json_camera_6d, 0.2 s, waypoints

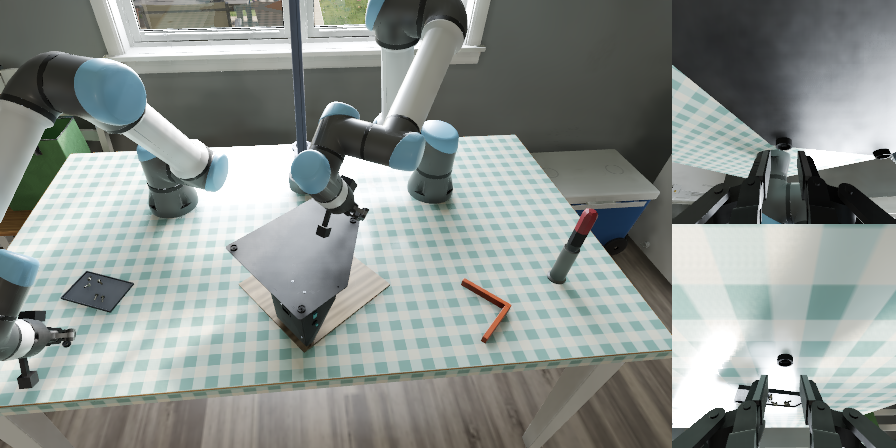R -622 251 957, -7 21 97, -99 6 -8, 33. L 41 -29 1081, 33 27 90, -82 -39 41, 28. Camera 1638, 1 -74 -67
{"right": {"position": [-0.622, 0.251, 0.957], "rotation": [0.073, 0.975, -0.209, -0.995, 0.057, -0.082], "gripper": 0.033}, "left": {"position": [0.041, -0.029, 1.081], "rotation": [-0.460, 0.883, -0.095, -0.824, -0.385, 0.415], "gripper": 0.028}}

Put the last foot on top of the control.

{"right": {"position": [-0.623, 0.260, 0.964], "rotation": [0.078, 0.975, -0.210, -0.995, 0.061, -0.084], "gripper": 0.033}, "left": {"position": [0.041, -0.029, 1.081], "rotation": [-0.460, 0.883, -0.096, -0.824, -0.385, 0.415], "gripper": 0.028}}
